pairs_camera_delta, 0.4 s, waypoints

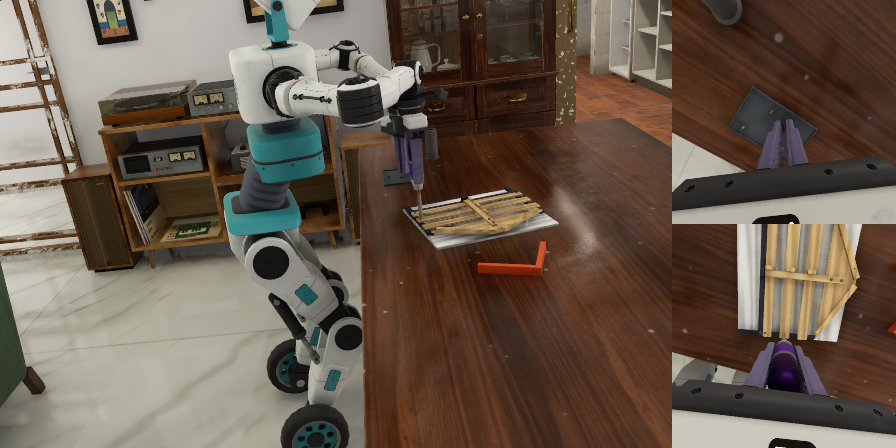R 203 -120 1639, 13 92 37, 14 35 -93, 35. L 217 -175 2058, 12 92 37, 65 21 -73, 9. Base. Camera 663, -13 -92 -37

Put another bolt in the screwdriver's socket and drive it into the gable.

R: position x=+1 y=+3 z=+1 rotation rx=+0.1 ry=+0.2 rz=-0.3 grip=-35 | L: position x=+3 y=+12 z=+5 rotation rx=+0.3 ry=+1.8 rz=+0.7 grip=+10 | base forward=+0 left=+0 turn_left=+0.0
